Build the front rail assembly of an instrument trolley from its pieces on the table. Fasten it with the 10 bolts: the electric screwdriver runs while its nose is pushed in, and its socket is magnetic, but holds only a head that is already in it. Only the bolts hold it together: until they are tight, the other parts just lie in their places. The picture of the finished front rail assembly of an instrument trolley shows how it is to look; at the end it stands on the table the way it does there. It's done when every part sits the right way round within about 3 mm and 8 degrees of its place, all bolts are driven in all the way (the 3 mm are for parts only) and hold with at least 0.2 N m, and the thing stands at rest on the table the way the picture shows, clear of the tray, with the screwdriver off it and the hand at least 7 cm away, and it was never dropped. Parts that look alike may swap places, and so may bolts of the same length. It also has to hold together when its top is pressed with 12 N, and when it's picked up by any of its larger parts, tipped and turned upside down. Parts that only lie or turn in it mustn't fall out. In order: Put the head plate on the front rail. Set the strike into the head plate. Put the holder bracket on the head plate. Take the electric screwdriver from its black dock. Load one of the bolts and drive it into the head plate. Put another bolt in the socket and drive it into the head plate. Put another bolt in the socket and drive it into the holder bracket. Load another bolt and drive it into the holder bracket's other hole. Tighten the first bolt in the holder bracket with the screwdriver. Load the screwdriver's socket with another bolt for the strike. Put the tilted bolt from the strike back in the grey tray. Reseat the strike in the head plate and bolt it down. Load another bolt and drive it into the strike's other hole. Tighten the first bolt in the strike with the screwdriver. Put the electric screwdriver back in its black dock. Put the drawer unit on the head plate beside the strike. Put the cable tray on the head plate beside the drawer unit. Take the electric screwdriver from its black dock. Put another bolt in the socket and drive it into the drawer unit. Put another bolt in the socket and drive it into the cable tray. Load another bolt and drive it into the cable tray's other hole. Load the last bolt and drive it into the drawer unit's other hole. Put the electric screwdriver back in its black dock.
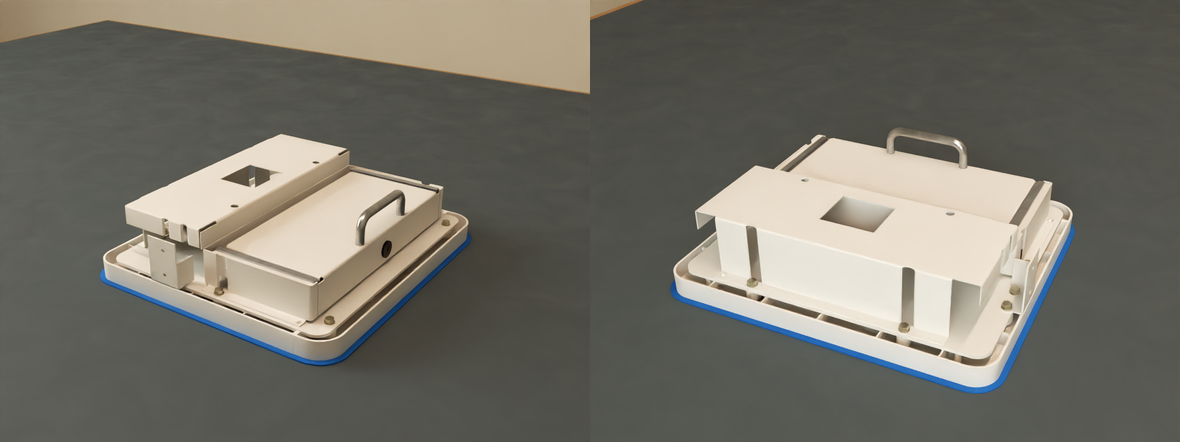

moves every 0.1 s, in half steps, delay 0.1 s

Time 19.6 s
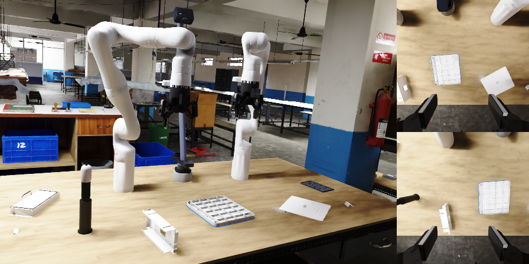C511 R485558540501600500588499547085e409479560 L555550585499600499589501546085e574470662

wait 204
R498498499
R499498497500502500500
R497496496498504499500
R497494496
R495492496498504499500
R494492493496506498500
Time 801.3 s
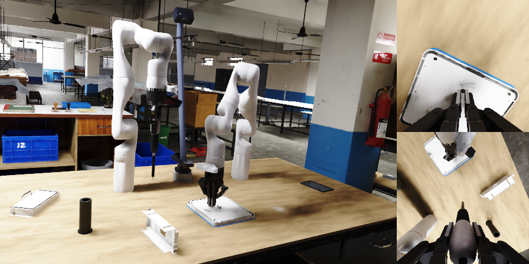C511 R464563544501600499496499400034e419469608 L524633553502600500416502555005e553502604

L500498500
hold
hold
hold
hold
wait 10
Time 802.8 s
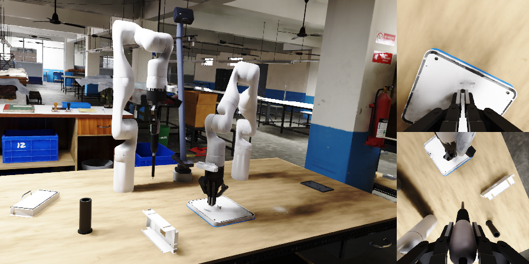C511 R464563544501600499496499400034e419469608 L524633553502600500416502555005e553502605

hold
hold
hold
hold
hold
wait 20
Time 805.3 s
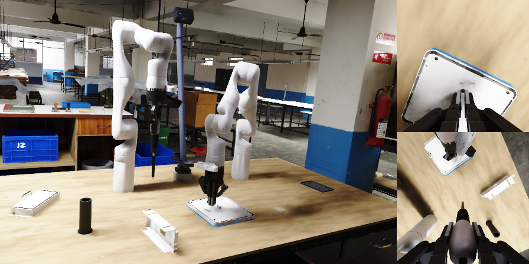C511 R464563544501600499496499400034e419469608 L524633553502600500416502555005e553502605

hold
hold
hold
hold
hold
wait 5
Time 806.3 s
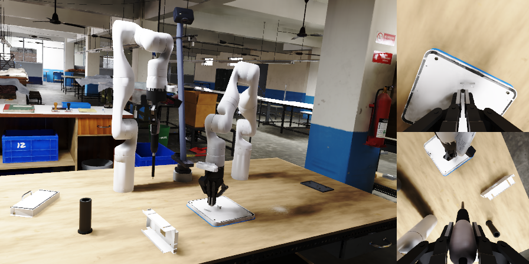C511 R464563544501600499496499400034e419469608 L524633553502600500416502555005e553502605

hold
hold
hold
hold
hold
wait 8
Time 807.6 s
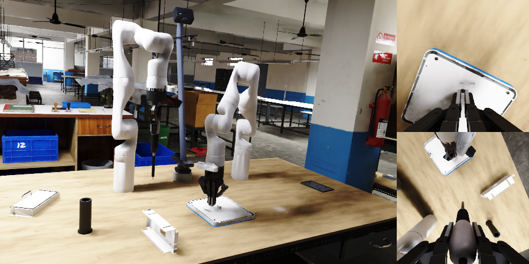C511 R464563544501600499496499400034e419469608 L524633553502600500416502555005e553502605

hold
hold
hold
hold
hold
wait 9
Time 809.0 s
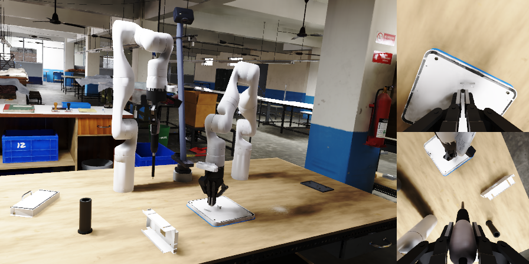C511 R464563544501600499496499400034e419469608 L524633553502600500416502555005e553502605

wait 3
L500498500
L500478500
L504454502
L532458517499506502500
L564484542502512501500
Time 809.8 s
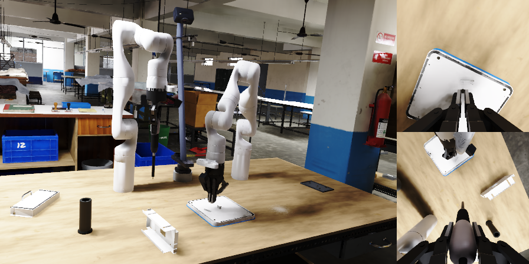C511 R464563544501600499496499400034e419469608 L524628553502600500417502555005e554499607

L585502554502514501500
L584502556500516500500
L587504559500516500500
L586504561500516500500
L587502559500516500500
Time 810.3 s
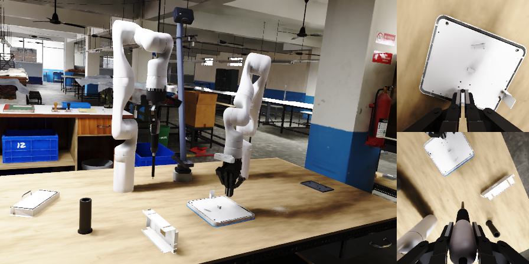C511 R464563544501600500496500400034e419469608 L545626566502600500425502566005e568490616

L586502561502516501500
L586502561502514501500
L583504562500514500500
L583506562500516500500
L584506560500516500500
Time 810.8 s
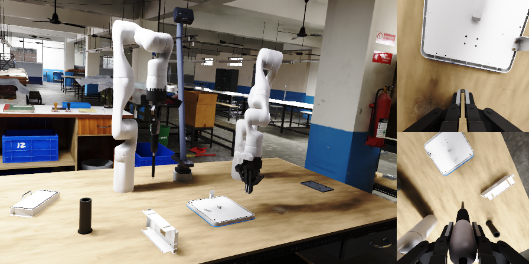C511 R464563544501600499496500400034e419469608 L568627582501600499435501576005e582484626

L583504562502516501500
L583502564503516499500
L583502564501514498500
L580504565500514500500
L583504564500516500500
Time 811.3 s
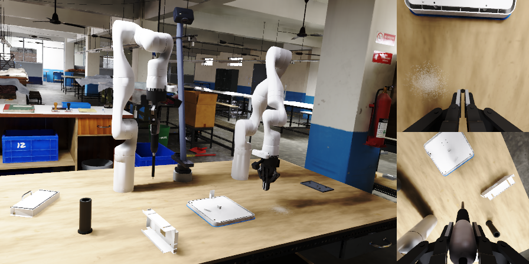C511 R464563544501600499496500400034e419469608 L590628598501600500447501585005e595480638

L583504562500516500500
L583504564500516500500
L582504566501514498500
L582504566501516498500
L579504566503516499500
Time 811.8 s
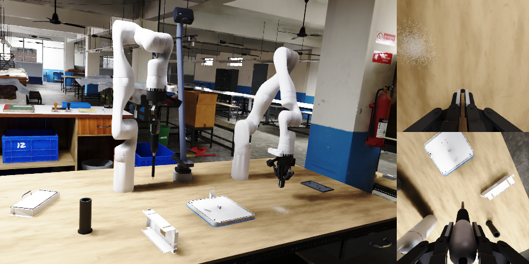C511 R464563544501600499496500400034e419469608 L613629615501600499460502592005e608479652

L580506569502516501500
L582506566500514500500
L581506567500514500500
L579504566501516498500
L576504567501516498500
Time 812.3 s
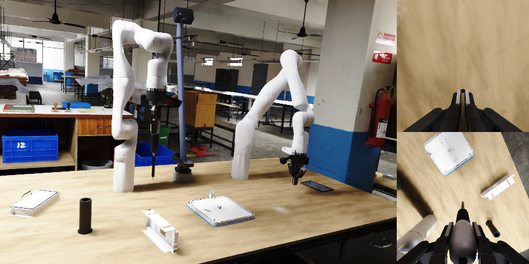C511 R464563544501600500496500400034e419469608 L634630633500600499474501597005e619481668

L576504567501516498500
L577504570500516500500
L579504571500516500500
L577504570500514500500
L577504570503514499500
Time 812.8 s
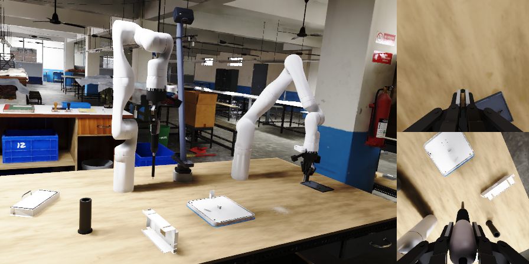C511 R464563544501600500496500400034e419469608 L655631651500600498490502599005e628486685

L575506571503516499500
L572508568500516500500
L556514553500512500500
L540522537501508498500
L518530518
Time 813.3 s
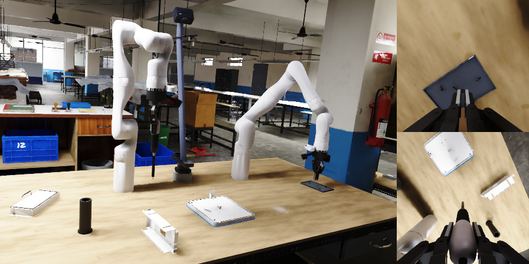C511 R464563544501600499496500400034e419469608 L674633668500600498503502600005e635493701

L508528506
L501518498
hold
L498500499
hold
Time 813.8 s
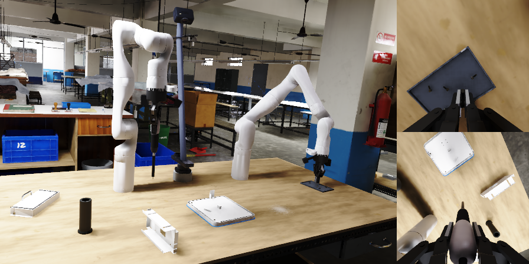C511 R464563544501600499496499400034e419469608 L677639670500600498505502600005e639497702

L500500500
hold
hold
hold
hold
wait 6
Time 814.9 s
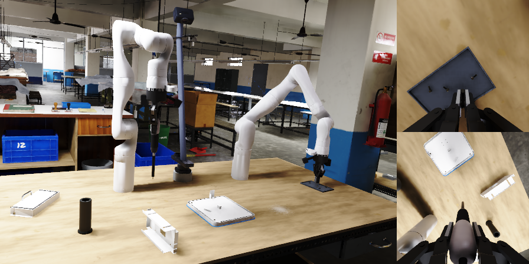C511 R464563544501600499496499400034e419469608 L677639670500600499505501600005e639497701

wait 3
L502504501
L502506501
L500506500
L500504500
L500506500
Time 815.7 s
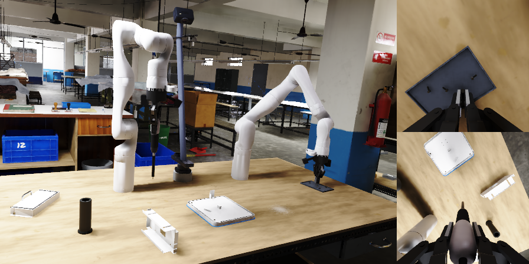C511 R464563544501600499496499400034e419469608 L677640671501600499505501600005e639497701

hold
hold
L500500500
hold
hold
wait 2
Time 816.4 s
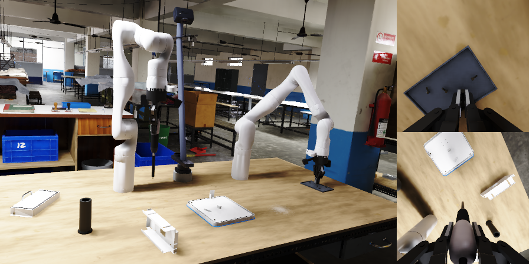C511 R464563544501600499496499400034e419469608 L677641671500600499505501600005e640498701

hold
hold
hold
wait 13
L500500500499500502508
hold
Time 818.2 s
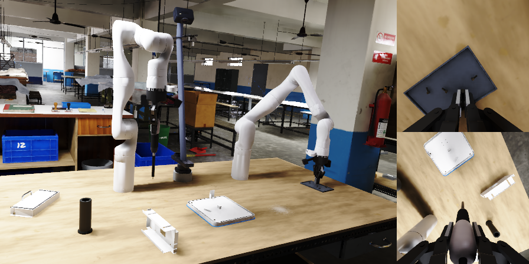C511 R464563544501600499496499400034e419469608 L677641671500600499505501600005e640498701

L500500500500500500500
hold
hold
L500492500
L500480500
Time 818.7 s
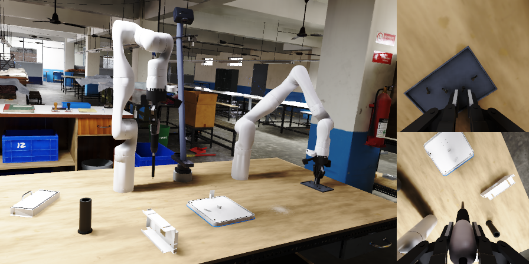C511 R464563544501600499496499400034e419469608 L677641671500600498505502600014e640498701

L502462501
L502452501
L500464500
hold
hold
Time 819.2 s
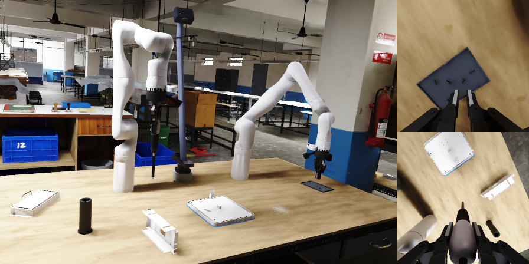C511 R464563544501600499496500400034e419469608 L677632671501600499505501600014e634493702

hold
hold
hold
hold
hold
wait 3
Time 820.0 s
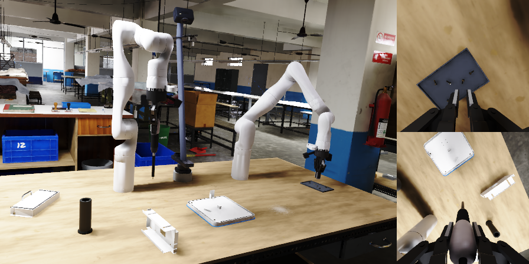C511 R464563544501600499496499400034e419469608 L677632671500600498505502600014e634493703

hold
hold
hold
hold
hold
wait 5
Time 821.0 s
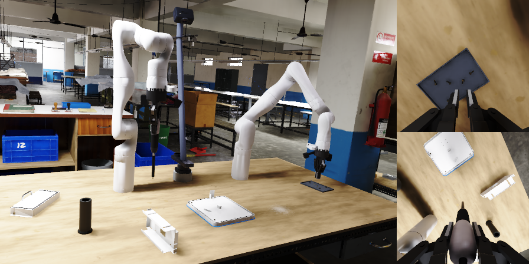C511 R464563544501600499496499400034e419469608 L677632671500600498505502600014e634493703

hold
hold
hold
hold
hold
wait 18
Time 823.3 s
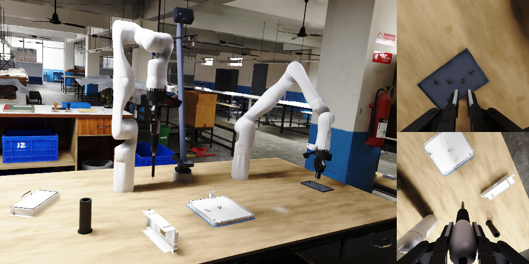C511 R464563544501600499496499400034e419469608 L677632671500600498505502600014e634493703

hold
hold
hold
hold
hold
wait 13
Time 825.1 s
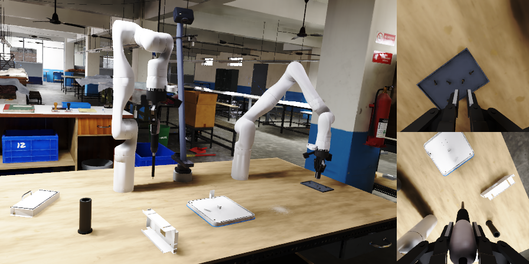C511 R464563544501600499496499400034e419469608 L677632671500600498505502600014e634493703

hold
hold
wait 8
L492500489500496500500
L470498470500484500500
L452498453500474500500
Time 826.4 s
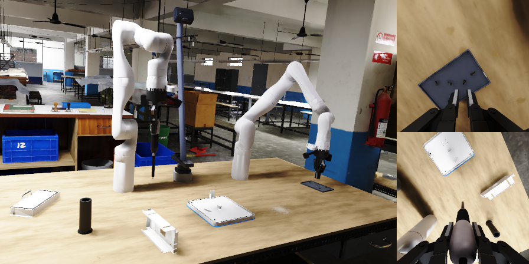C511 R464563544501600499496499400034e419469608 L676632670500600498504502600014e634493702

L445496447501470498500
L444496447500470500500
L444496447500472500500
L444498449500472500500
L444498447500470500500
